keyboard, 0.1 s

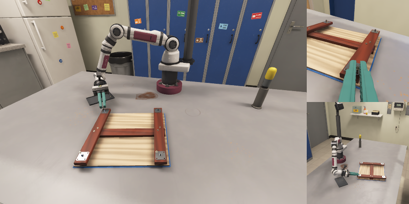R -259 378 593, 30 27 -91, -95 0 -31, 6. Camera 434, -1 52 85, 100 2 0

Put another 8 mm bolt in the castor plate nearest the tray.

> f1 x6
